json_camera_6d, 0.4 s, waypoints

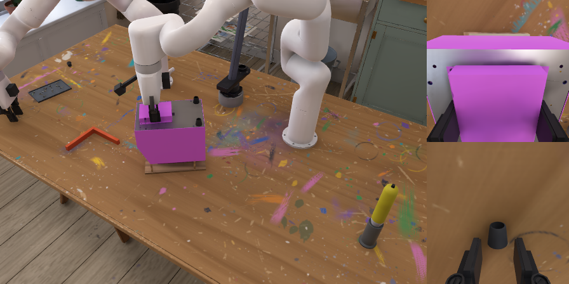R -752 -110 1465, 13 74 66, 6 -67 74, 34. L -180 -102 1194, 2 73 69, -11 -68 72, 72. Camera 928, 1 -75 -66
{"right": {"position": [-0.752, -0.110, 1.465], "rotation": [-0.990, 0.057, 0.130, 0.059, -0.666, 0.744], "gripper": 0.034}, "left": {"position": [-0.180, -0.102, 1.194], "rotation": [-0.994, 0.088, -0.071, -0.112, -0.681, 0.724], "gripper": 0.072}}

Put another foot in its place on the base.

{"right": {"position": [-0.753, -0.107, 1.468], "rotation": [-0.990, 0.056, 0.127, 0.058, -0.664, 0.745], "gripper": 0.034}, "left": {"position": [-0.180, -0.099, 1.198], "rotation": [-0.994, 0.089, -0.071, -0.113, -0.681, 0.724], "gripper": 0.063}}
